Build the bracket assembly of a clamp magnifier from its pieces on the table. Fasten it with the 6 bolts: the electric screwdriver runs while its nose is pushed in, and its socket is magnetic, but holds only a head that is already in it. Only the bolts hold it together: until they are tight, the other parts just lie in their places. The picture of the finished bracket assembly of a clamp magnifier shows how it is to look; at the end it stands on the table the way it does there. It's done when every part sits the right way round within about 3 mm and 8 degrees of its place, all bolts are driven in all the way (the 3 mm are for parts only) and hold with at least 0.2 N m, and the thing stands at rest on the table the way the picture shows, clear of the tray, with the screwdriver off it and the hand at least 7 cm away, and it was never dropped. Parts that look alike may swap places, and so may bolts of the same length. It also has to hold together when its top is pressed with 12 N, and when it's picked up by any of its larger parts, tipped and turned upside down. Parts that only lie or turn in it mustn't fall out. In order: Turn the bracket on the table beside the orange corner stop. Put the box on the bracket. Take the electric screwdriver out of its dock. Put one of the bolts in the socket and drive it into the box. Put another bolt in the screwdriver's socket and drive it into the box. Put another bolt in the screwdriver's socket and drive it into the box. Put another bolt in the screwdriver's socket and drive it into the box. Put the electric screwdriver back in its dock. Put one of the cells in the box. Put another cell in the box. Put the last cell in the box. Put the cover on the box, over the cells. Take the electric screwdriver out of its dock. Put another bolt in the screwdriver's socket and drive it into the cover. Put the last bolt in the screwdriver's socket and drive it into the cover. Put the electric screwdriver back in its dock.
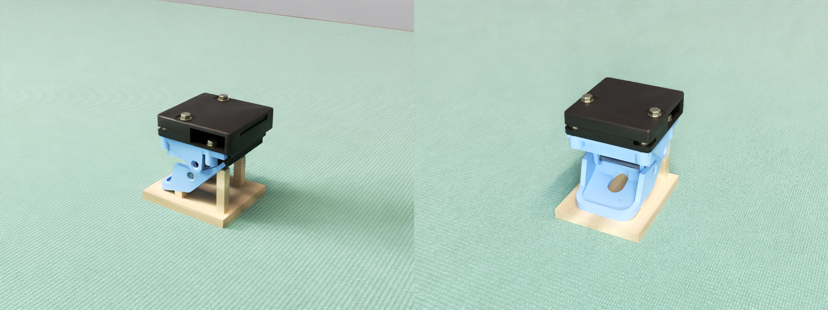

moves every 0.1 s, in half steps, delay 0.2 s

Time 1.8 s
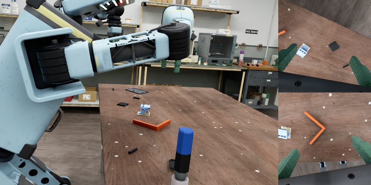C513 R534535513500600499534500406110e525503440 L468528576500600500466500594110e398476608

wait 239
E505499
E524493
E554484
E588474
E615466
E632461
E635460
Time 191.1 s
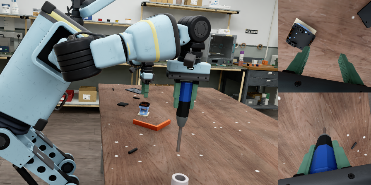C513 R535549424499600500400499494033e465518401 L513583586500600500476500597060e461536643

R526498590501482498500e559520538 L495500592499436502500
R512496591500480500500e550504533 L496500590500436500494e461506539
R499494599500476500500e546498531 L495506592500434500500
R487490602502476501500e542494532 L494502594500432500494e459502537
R482486600502476501500e540492536 L496496596500432500500
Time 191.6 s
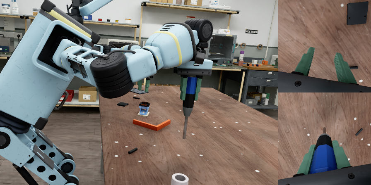C513 R543549450500600500403500477033e484527411 L512583613500600499422500562042e449537657

R480488599500474500500e542490538 L498498597500430500494
R480490599500474500500e544490543 L496506594500430500500
R482488598500476500500e543482545 L496500596502432501494
R480490597502476501500e537468545 L495496598502432501500
R477492594502476501500e535462546 L492500595500432500494
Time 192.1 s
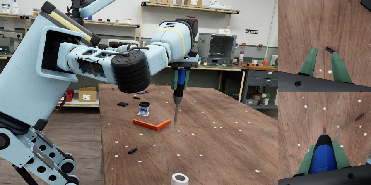C513 R538547477500600499411499454033e496525422 L510584639500600499400500500030e438537666

R477488594502476501500e532452547 L495494592501436498500
R476492593500476500500e530452553 L491504590500438500494
R479486596501476498500e529452561 L496498596501434498500e488494509
R480490597500476500500 L493510597500432500497
R480492597499476502500e528468576 L492518595501432503500
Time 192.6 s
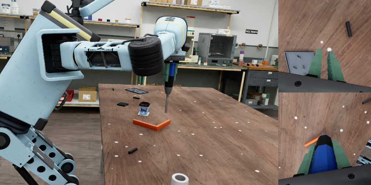C513 R532544504500600500424499435033e506514435 L509582665500600499420500440012e432534670

R482484598502476501500 L500514591503432499500
R482490593500476500500e521476579 L495534579500434500500
R484492594501474498500 L497540567501436498500
R482492593501476498500 L499546546502442501500
R479490595502476501500 L500542530502452501500e516506484
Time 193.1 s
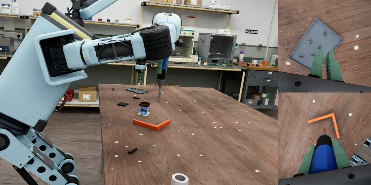C513 R527542530499600499441499419033e513505457 L507588691500600499473499404009e433536669

R479490596502476501500 L498534516502466501500
R480492599500476500500 L499524508503476499500
R480492597500476500500 L499516502500488500500
R482490593501476498500 L500504500500496500500
R483490585501478498500
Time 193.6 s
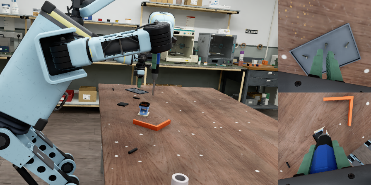C513 R522540554499600499459499409033e515502482 L507597699500600500513500401009e437539666

R485492571502480501500
R487494555502486501500
R492496533500492500500
R495496515501496498500
R499496504501498498500
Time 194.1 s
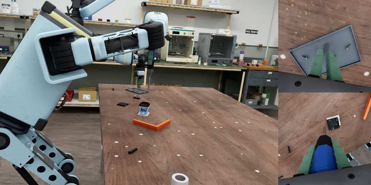C513 R517539579499600499480499402033e511501504 L507598699500600500516500401009e437539666

hold
R500498500
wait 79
L500502500
L500506500
L501514498
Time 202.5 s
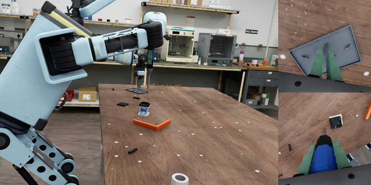C513 R516538581500600499482499402033e510501506 L507598699500600500516500401009e437539666

L501520498
L500518500
L500514500
L500508500
hold
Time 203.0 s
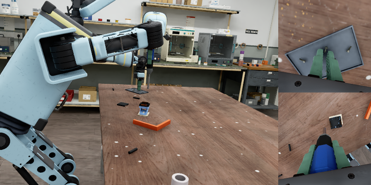C513 R516538581500600499482499402033e510501506 L507602698500600500516500401009e438541666

L500500500
L500500500500502500503
L500500500500502500503
L500500500500500500497
hold
hold
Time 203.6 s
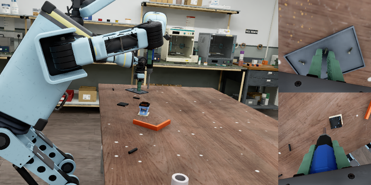C513 R516538581500600499482499402033e510501506 L507603699500600500515500401012e438541665

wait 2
L501500498
L503500499
hold
L502500501
L502502501
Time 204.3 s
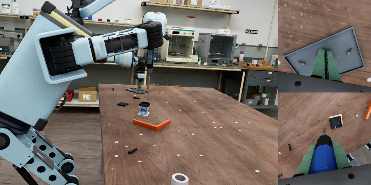C513 R516538581500600499482499402033e510501506 L507603698500600500516500401004e438541665

L502504501
hold
hold
L500502500500500500495
hold
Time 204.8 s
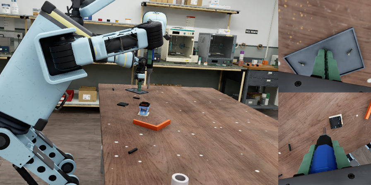C513 R516538581500600499482500402033e510501506 L508604699500600500516500401004e439541664

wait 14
L501500498
L501498498
L501486498
L501470498498502499500
L501458485494508500500
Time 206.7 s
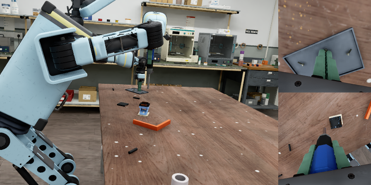C513 R516538581500600499482499402033e510501506 L508603698500600500516500401002e439541664

L502450471489514502500
L503454448480526502500
L506462424470538500500
L507470409463546497500
L508474399459550496500
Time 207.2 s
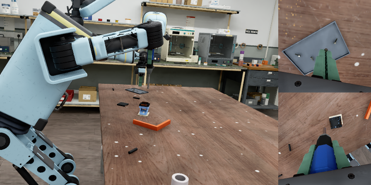C513 R516538581500600499482499402033e510501506 L509592692500600491504491400002e438537666

R498498499 L508476395458550492500
L508476393456550487500
R496504501 L508476395455548484500
R496512501 L508480395455546482500
R498516499 L508484395455542478500
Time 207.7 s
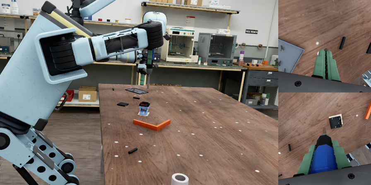C513 R516538581500600499482499402033e510501506 L510586667494592460463461416002e441539663

R498516499 L508490395454540475500
R498510499 L507496403455536471500
R498502499 L506500406456532469500
L506500405456530468500
L507500403455528465500
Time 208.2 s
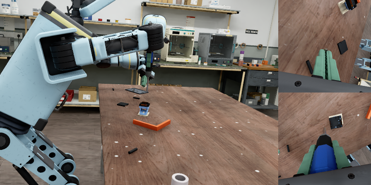C513 R515543581500600499482499402033e511503505 L513581636487566426422447466002e445547658

R500498500 L508500399452524462500
L508500401452520462500
L506500405456518463500
L507500407458514464500
L504500417468508472500
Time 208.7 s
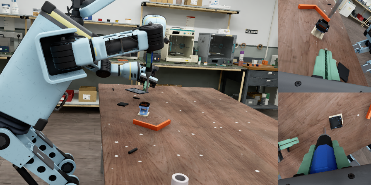C513 R515543581500600499482499402033e511503505 L515581611484538409405469503002e447561648

L498502427479504480500
L495502441487502489500
L491504452
L492504468498500499500
L495502477
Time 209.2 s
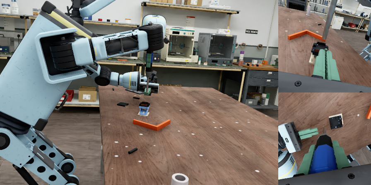C513 R515543581500600499482499402033e511503505 L515582587482513403402499518002e448571637

L496502486
hold
hold
L500500500
hold
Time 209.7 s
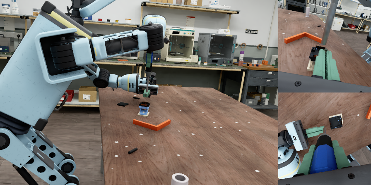C513 R515543581500600499482499402033e511503505 L514582581482512402402500518002e447573636

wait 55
R497498501
R495500502
R492502504
R492504504
R492504504
R495504502 L500498500
R497504501
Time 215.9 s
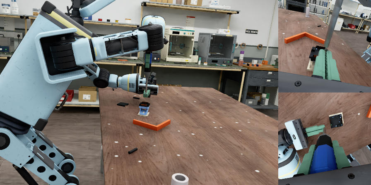C513 R514544582500600499482499402033e511503506 L514582581482512402402500518002e447573636

R500504500
R500504500
R500504500
R498504499
R498508499
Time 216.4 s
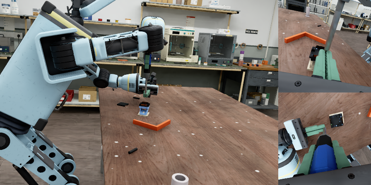C513 R513545582500600499482499402033e511504506 L514583581482512402402499518002e447573636

R500510500
R500512500
hold
R498508499
R498506499 L501494498498500499500
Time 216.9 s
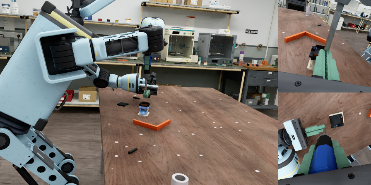C513 R513546582500600499482500402033e511504506 L514583581482513403402499518002e447573636

R500500500
R499496502
R497498501 L500496500
R497500501
R497502501501500503500
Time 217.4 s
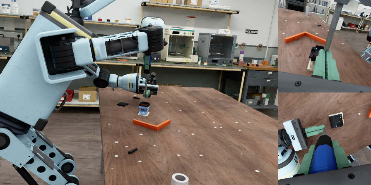C513 R513546582501600499482499402033e511504506 L514582581481512403402500519002e447573636

hold
hold
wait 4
R500500500
hold
hold
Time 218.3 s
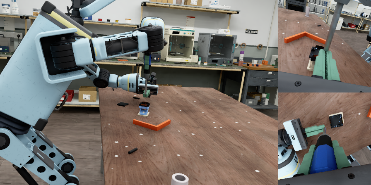C513 R513546582501600499482499402033e511504506 L514583581481512403402500519002e447573636

hold
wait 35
L500498500500500500514
L500498500500500500504
L500498500500500500509
hold
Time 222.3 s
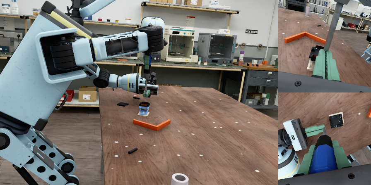C513 R513546582500600499482499402033e511504506 L514582581481512403402500519002e447573636

hold
hold
R501498498
R501496498
R500492500 L500500500500500500504
R500486500 L500502500
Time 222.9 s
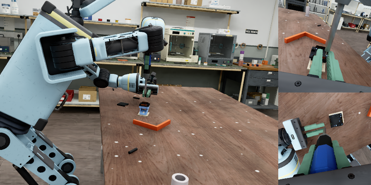C513 R513546582499600499482499402033e511504506 L514582581481513403402500519010e447573636

R501484498 L499506497502500501497
R503486491 L496508492504500499500
R509490482e504490482 L495506483511500498497
R511494474 L497504473520500497500e497498509
R513496471e508498471 L497504467527498495495
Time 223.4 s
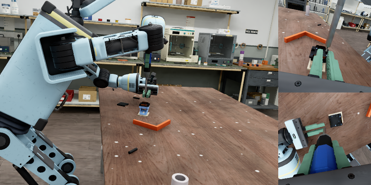C513 R514543581500600499482499402033e511503505 L514583580481514403402500519009e447573636

R511498470 L495508466529498495500
R512496472 L497502467527500495500
R511506474 L497510467527500495500
R509508480 L499508472523500495500
R505514487 L498510482516500497500
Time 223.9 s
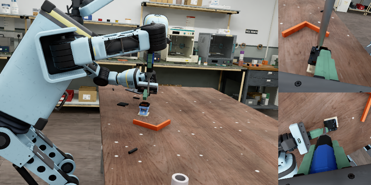C513 R517543573500600499482499402033e513503498 L513585572483538409402499518000e447571638

R502518494 L498514493
R500522500 L501516498
R499524502 L500518500500500500500
R500524500 L498516499
R500522500 L498514499
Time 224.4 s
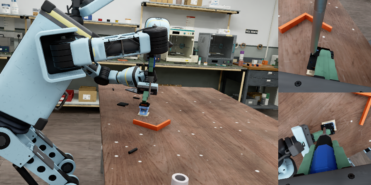C513 R518547570500600499482499402033e515506494 L513588567484549414402500518000e448570638

R500516500 L498512499
R500510500 L497516501
R500506500
L497518501
R502500501
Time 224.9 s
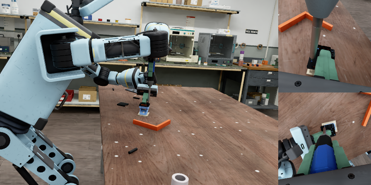C513 R518553570500600499482499402033e515509494 L512590567484548414402501518000e448570637

hold
hold
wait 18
R503500499
R503502499
R503504499
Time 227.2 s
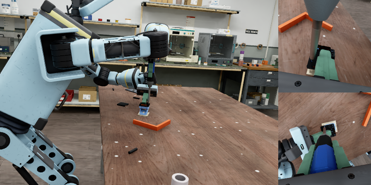C513 R518554570500600499482499402033e516509494 L512590567484547413402501518000e448571637

hold
R502502501
R502504501
R502506501
hold
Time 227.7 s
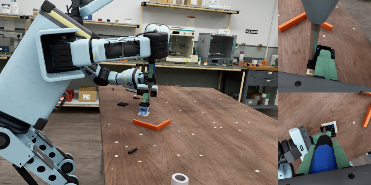C513 R518555570500600499482499402033e516509494 L512590567484547413402501518000e448571637

hold
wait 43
R502504501
R502508501
R500510500
R500510500
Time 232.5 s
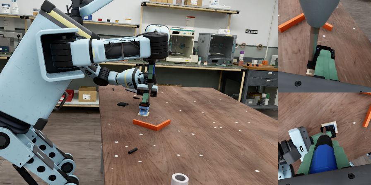C513 R519556570500600499482499402033e516510494 L512590567484547413402501518000e448571637

R502512501
R502510501 L499518502
hold
hold
R502510501
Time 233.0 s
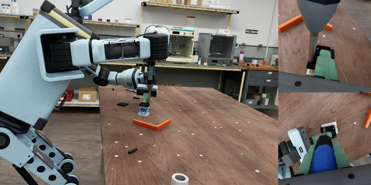C513 R518557570500600500482500402033e516511494 L512590567484547413402501518000e448571637

hold
hold
R502510501
hold
hold
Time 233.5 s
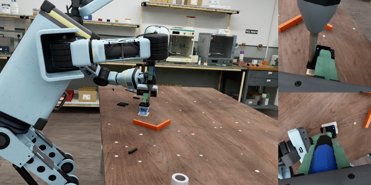C513 R518557570500600499482499402033e516511494 L512590567484547413402501518000e448571637

R502510501
R502512501
hold
hold
hold
